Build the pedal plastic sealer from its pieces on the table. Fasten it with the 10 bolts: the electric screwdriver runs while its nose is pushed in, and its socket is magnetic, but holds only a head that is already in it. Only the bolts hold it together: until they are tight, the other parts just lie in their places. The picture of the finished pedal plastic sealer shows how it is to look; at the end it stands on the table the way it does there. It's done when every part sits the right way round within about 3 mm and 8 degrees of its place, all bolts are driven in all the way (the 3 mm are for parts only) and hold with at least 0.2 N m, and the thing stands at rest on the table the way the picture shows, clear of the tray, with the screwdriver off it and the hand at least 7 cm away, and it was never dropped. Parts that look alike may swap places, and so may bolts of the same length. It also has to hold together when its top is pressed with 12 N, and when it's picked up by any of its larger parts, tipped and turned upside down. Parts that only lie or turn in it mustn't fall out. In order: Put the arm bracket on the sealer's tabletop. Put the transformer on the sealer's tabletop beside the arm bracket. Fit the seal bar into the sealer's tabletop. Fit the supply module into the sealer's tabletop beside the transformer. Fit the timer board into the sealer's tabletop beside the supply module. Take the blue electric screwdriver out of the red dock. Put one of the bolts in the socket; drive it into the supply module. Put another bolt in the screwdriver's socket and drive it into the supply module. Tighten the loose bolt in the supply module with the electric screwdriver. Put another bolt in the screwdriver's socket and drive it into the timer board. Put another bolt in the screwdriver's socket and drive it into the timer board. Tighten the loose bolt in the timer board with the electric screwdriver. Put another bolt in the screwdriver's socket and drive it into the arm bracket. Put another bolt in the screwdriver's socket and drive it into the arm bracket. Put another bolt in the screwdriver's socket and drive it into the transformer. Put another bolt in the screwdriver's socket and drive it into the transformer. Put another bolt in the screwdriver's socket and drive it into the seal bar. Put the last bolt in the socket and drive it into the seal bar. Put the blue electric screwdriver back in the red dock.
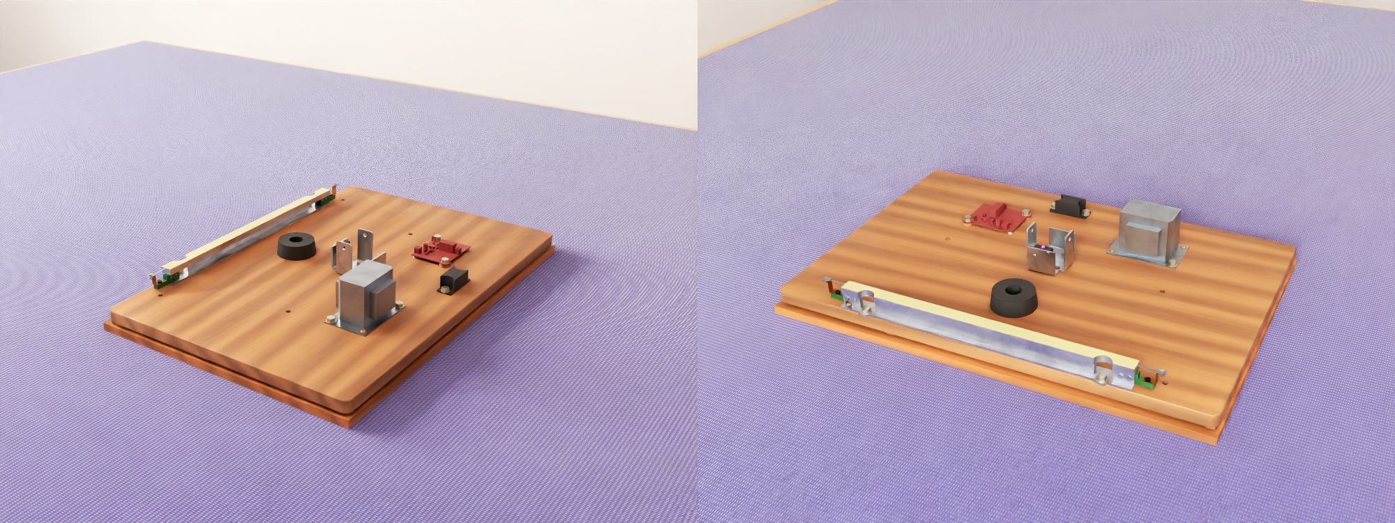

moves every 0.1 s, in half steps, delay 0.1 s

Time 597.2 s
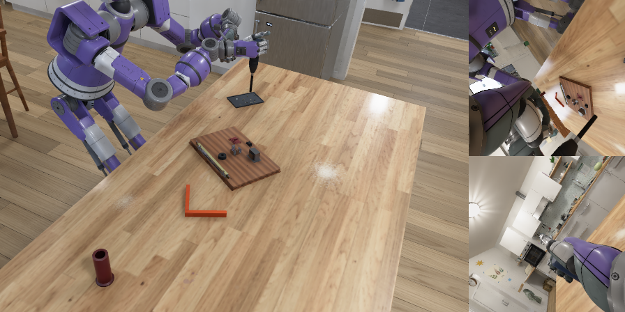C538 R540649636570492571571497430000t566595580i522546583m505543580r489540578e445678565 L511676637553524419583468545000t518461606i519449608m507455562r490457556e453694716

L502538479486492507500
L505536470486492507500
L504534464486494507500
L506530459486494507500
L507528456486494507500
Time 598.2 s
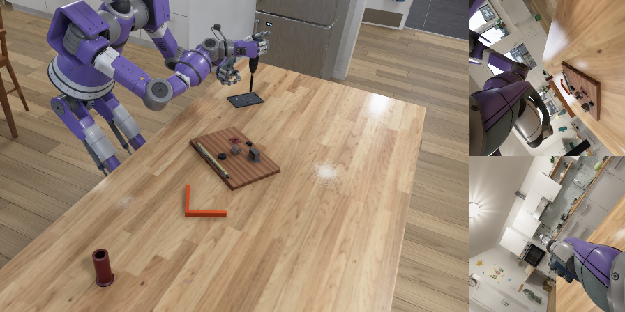C538 R540649636570492571571497430000t566595580i522546583m505543580r489540578e445678565 L515692618560511421580492559000t518461606i519449608m507455562r490457556e445709698

L511520461489494505500
L514518461491496505500
L517518462493498504500
L520514465495498503500
L521514467
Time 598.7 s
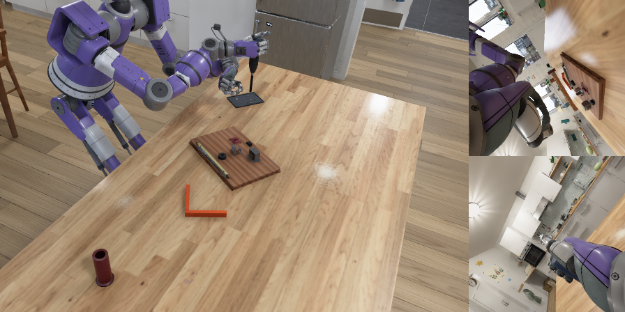C538 R540649636570492571571497430000t566595580i522546583m505543580r489540578e445678565 L519697608562507422578501562000t518461606i519449608m507455562r490457556e446711689

L523512466498498501500
L525512465
L527510466
L525510469
L520508474
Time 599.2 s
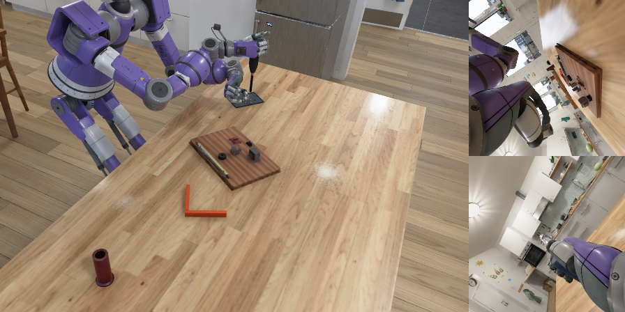C538 R540649636570492571571497430000t566595580i522546583m505543580r489540578e445678565 L525700599563506423577502563000t518461606i519449608m507455562r490457556e451710681

L511504483
L505500493
hold
hold
hold
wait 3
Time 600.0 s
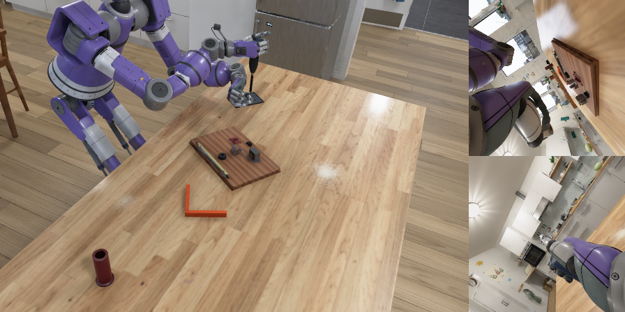C538 R540649636570492571571497430000t566595580i522546583m505543580r489540578e445678565 L528701596563506423577502563000t518461606i519449608m507455562r490457556e453710679

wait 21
L497502504
L490506512501498502500
L481510523502496504500
L471514535504492503500
L466518542504490503500
L471520549505490504500
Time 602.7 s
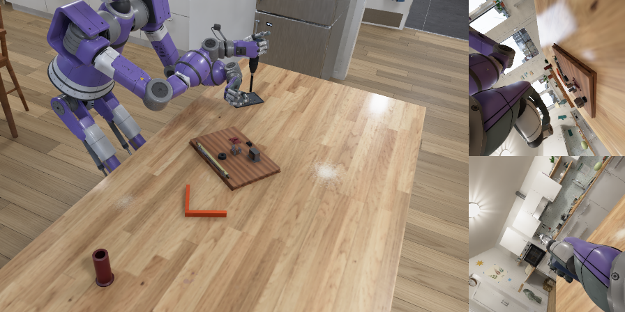C538 R540649636570492571571497430000t566595580i522546583m505543580r489540578e445678565 L522704603567509426574502567000t518461606i519449608m507455562r490457556e445712685

L484518548505490504500
L507514548505490504500
L526510547505488504500
L540506547505488506500
L543504545505488506500
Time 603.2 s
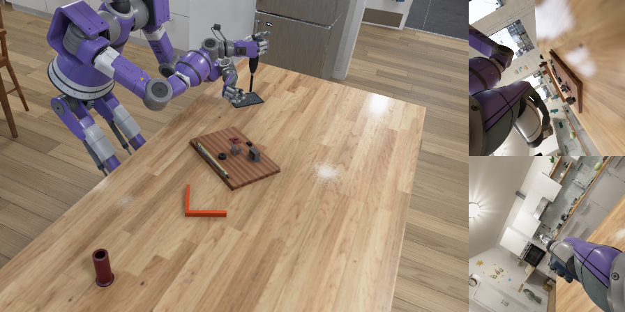C538 R540649636570492571571497430000t566595580i522546583m505543580r489540578e445678565 L525708616573516434567503574000t518461606i519449608m507455562r490457556e441712692

L539500541505488504500
L530494532504490503500
L516490519
L508488507
L503488501
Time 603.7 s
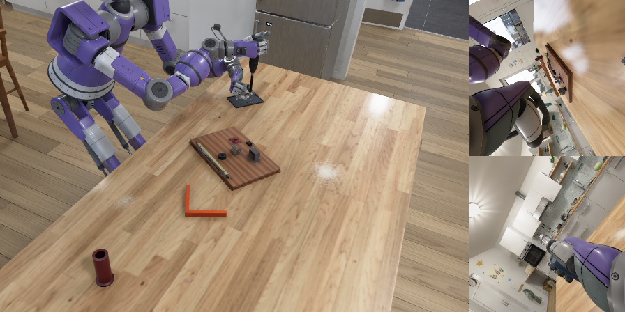C538 R540649636570492571571497430000t566595580i522546583m505543580r489540578e445678565 L532706623577519439562502578000t518461606i519449608m507455562r490457556e445710695

L499492498
L497494499
hold
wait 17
L500498500
L500496500
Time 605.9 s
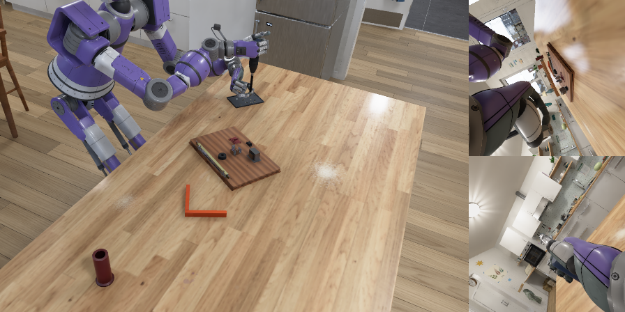C538 R540649636570492571571497430000t566595580i522546583m505543580r489540578e445678565 L532705623577519439562502578000t518461606i519449608m507455562r490457556e445710695

L501494502
L501494502
hold
L500498500
hold
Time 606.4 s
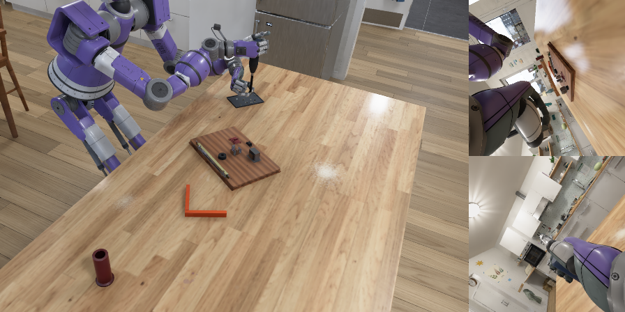C538 R540649636570492571571497430000t566595580i522546583m505543580r489540578e445678565 L532704623577519439562502578000t518461606i519449608m507455562r490457556e445709695

L499498503
hold
hold
L497500499
L497498499
hold
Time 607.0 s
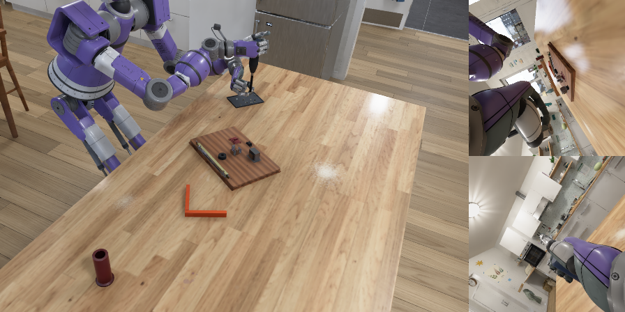C538 R540649636570492571571497430000t566595580i522546583m505543580r489540578e445678565 L532704623577519439562502578000t518461606i519449608m507455562r490457556e445709696

L499498498
hold
hold
L501500497
hold
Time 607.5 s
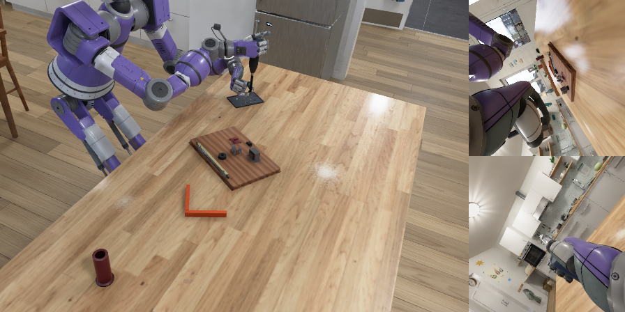C538 R540649636570492571571497430000t566595580i522546583m505543580r489540578e445678565 L532704623577519439562502578000t518461606i519449608m507455562r490457556e445709695

Ri500500495 L502500499
hold
L503498501
hold
L501498502
L499500503
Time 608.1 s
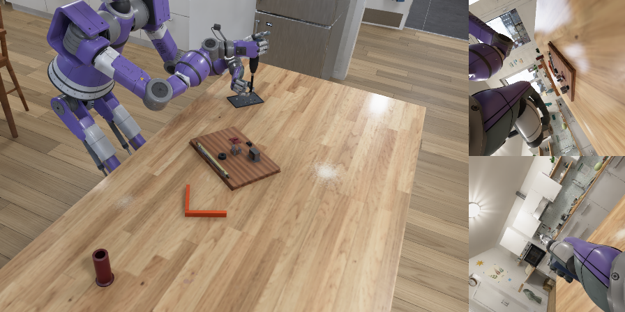C538 R540649636570492571571497430000t566595580i522546582m505543580r489540578e445678565 L532703623577519439562502578000t517461606i519448608m507455562r490457556e446709695

R500498500499500503500
L498500501
L498500501
L498500501
L498500501
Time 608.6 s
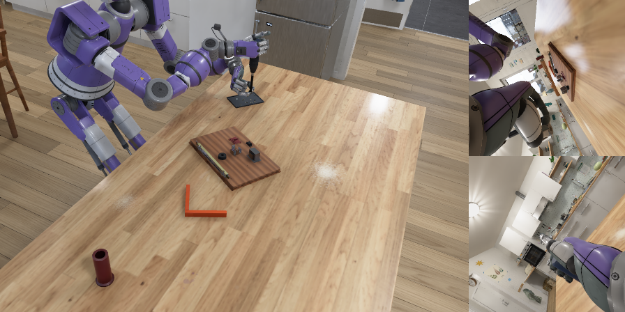C538 R540649636570492571571498430000t566595580i522546582m505543580r489540578e445678565 L532703623577519439562502578000t517461606i519448608m507455562r490457556e445709695

hold
hold
L499500498
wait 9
Lt500496498i501506496
L500502500t500495497
hold
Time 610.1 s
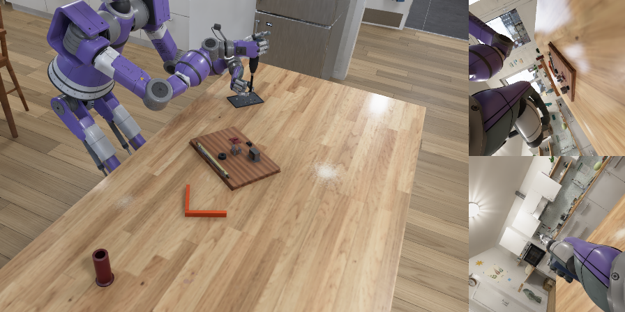C538 R540649636570492571571498430000t566595580i522546582m505543580r489540578e445678565 L532703623577519439562502578000t517461606i519448608m507455562r490457556e445709695

L500502500
hold
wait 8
Lt501495498
hold
hold
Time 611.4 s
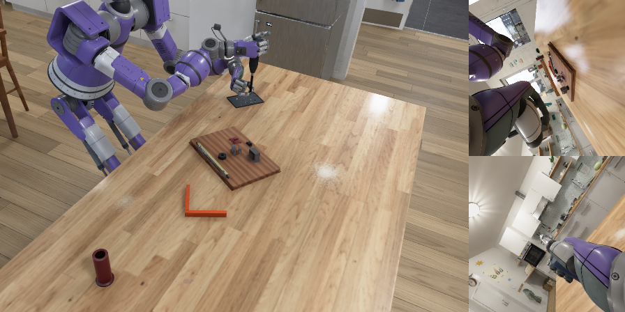C538 R540649636570492571571498430000t566595580i522546582m505543580r489540578e445678565 L532704623577519439562502578000t517461606i519448608m507455562r490457556e445709695

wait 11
Lt502495498
hold
hold
L500502500t501497499i501504498
Lt499500500i500501500
Lt500501500i500499500
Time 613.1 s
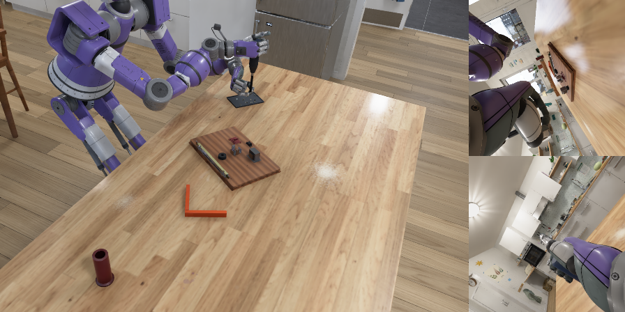C538 R540649636570492571571498430000t566595580i522546582m505543580r489540578e445678565 L532704623577519439562502578000t517461606i519449608m507455562r490457556e445709695

Lt500502500i500498500
Lt500503500i500497500
Lt500504500i500496500m500500501r500500501
Li499494500m500501505r500502505
Lt500501500m500501506r500501505
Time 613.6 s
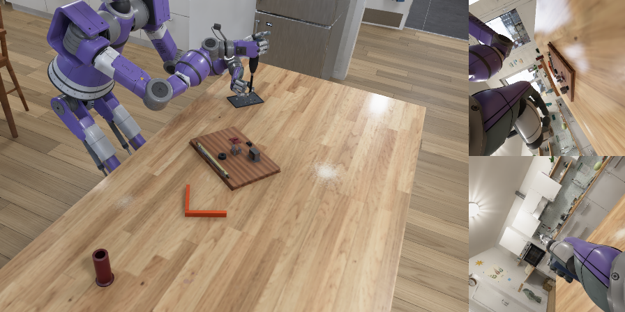C538 R540649636570492571571498430000t566595580i522546582m505543580r489540578e445678565 L532704623577519439562502578000t517465606i519444608m507455564r490458557e445709695

Lm500500506r500501505
Lm500500506r500501505
Lm500501505r500501505
hold
hold
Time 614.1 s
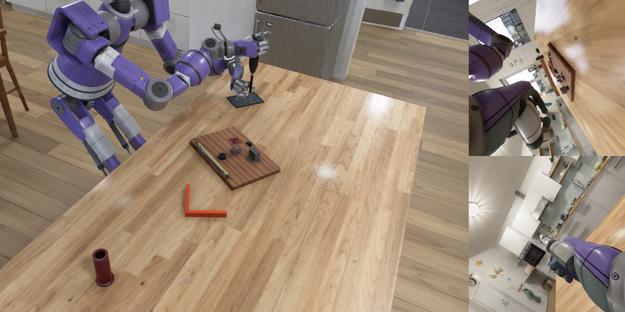C538 R540649636570492571571498430000t566595580i522546582m505543580r489540578e445678565 L532704623577519439562502578001t517465606i518441608m507457573r490460565e445709695

Re504492494 Lm499500501
R498496501e505486493 L496500502
R498490501 L490502507m500500501
R500486500 L487502514502498504500
R501486493 L486504521502496508500
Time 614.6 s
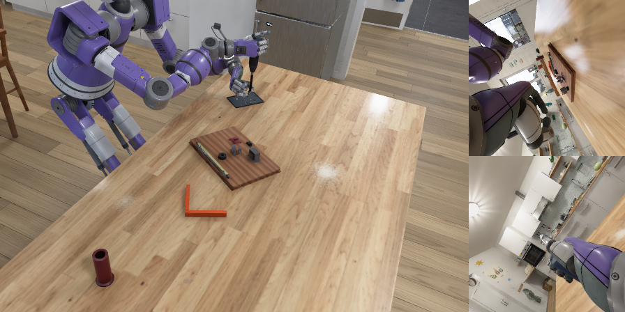C538 R540648635570492571571498430000t566595580i522546582m505543580r489540578e446676564 L530704624577520439562503579001t517465606i518441608m506457574r490460566e443709697

R501488479498504501500 L491500527501490515500
R501492459498508501500 L497500533502482526500
R504500442500510500500 L507496532505476536500
R507508422500514500500 L516496528506472546500
R507512413498516501500 L523494515506468551500
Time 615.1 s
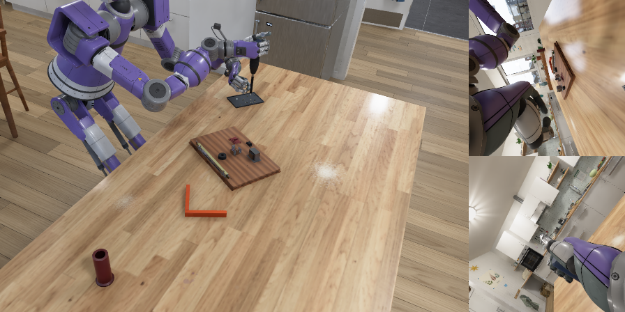C538 R541647624575492566566498425000t566595580i522546582m505543580r489540578e443678559 L531705632578542453546513588001t517465606i518441608m507457574r490460566e443707703

R510516405498518501500e476510458 L523498497506466555500
R510520405500516500500 L523502475506466555500e553492471
R512524409500516500500 L520506456507466553500
R513530410498516501500e476510470 L520508443507464553500
R511534411498516501500 L521510435508464554500
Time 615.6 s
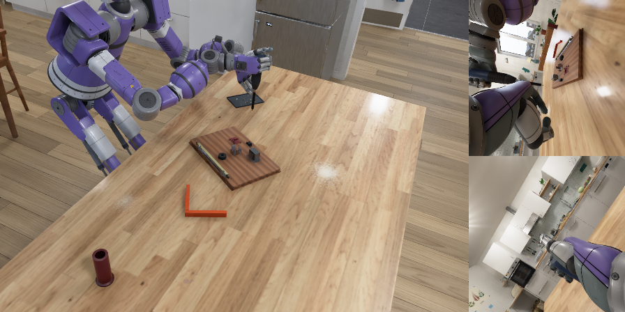C538 R544653599584492554554497416000t566595580i522546582m505543580r489540578e437681550 L536707626559578479508521597001t517465606i518441608m507457574r490460566e456705695

R507538413500516500500e470528486 L524510432506466555500
R505542421501516502500e468542503 L522510433506468551500
R503542431499514503500e470542511 L522512428504470547500
R501534445498512501500 L522516424505472540500
R501528463 L524520416505476536500
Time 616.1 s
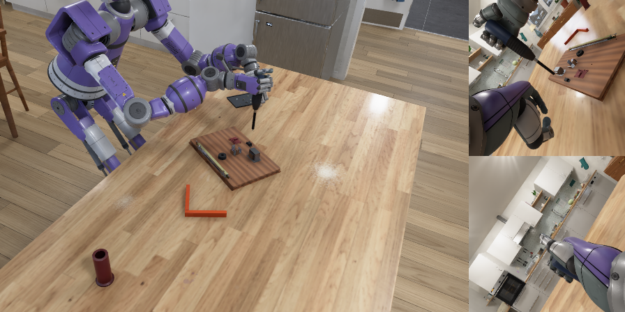C538 R545663580590492543543497410000t566595580i522546582m505543580r489540578e429690549 L541712608523597495473511596001t517465606i518441608m507457574r490460566e471698672

R501520479500504500500 L523520409504482529500e542454424
R497512490e493514508 L523518409503486523500e545444443
L522518419502488517500e543440456
R498496501e498508510 L517514437500490513500
L513512455498492510500e518464466
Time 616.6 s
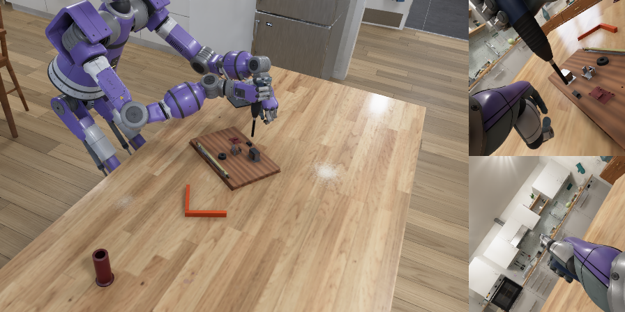C538 R545666576590491542542497409000t566595580i522546582m505543580r489540578e427692551 L546716588502600501459500591001t517465606i518441608m507457574r490460566e481684656

L508510471498496505500
R499496498 L505502488
hold
hold
L498500501
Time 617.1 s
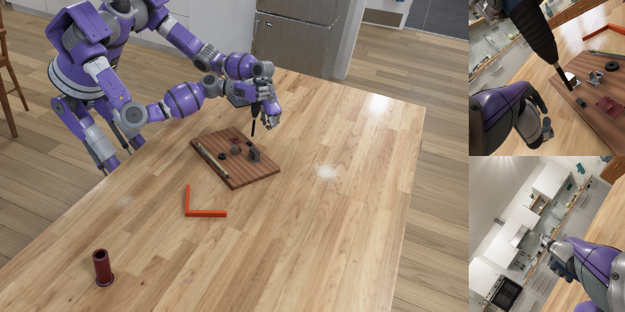C538 R545666576590492542542497409000t566595580i522546582m505543580r489540578e427693551 L547718584500600500457500590001t517465606i518441608m507457574r490460566e483681653

hold
hold
hold
hold
hold
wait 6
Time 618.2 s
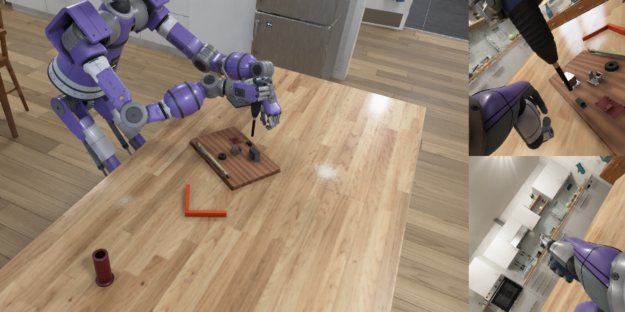C538 R545666576590492542542497409000t566595580i522546582m505543580r489540578e427693551 L547718584500600500457500590001t517465606i518441608m507457574r490460566e483682653

hold
hold
hold
hold
hold
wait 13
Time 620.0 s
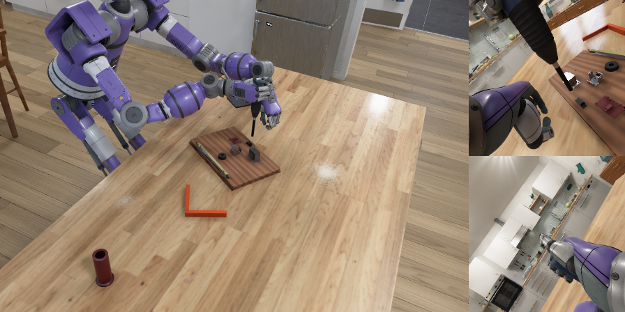C538 R545666576590492542542497409000t566595580i522546582m505543580r489540578e427693551 L546718584500600500457500590001t517465606i518441608m507457574r490460566e483682653

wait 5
R500500500
R500502500
R502504499
R501504497499502503500
R501508497
R501512497
R500518500
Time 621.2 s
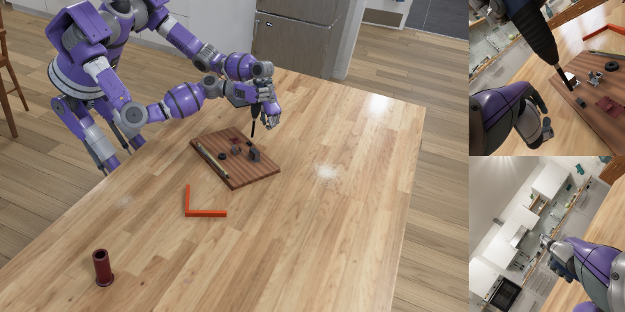C538 R545668576591492541541498409000t566595580i522546582m505543580r489540578e426694552 L546718584500600500457500590001t517465606i518441608m507457574r490460566e483682653

R498520501
R498520501
R497518499
R498518501e496504500
R500518500
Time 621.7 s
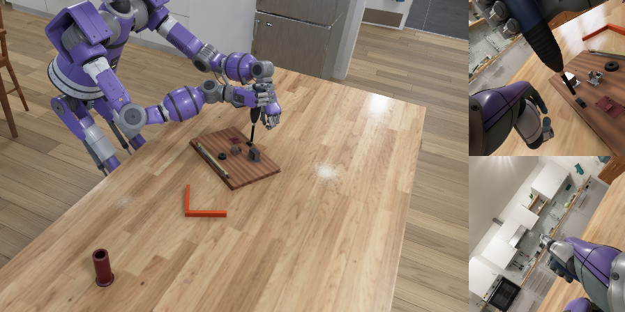C538 R545673576591492541541498409000t566595580i522546582m505543580r489540578e425696553 L546718584500600500457500590001t517465606i518441608m507457574r490460566e483682653

R500512500
R501506502
hold
hold
hold
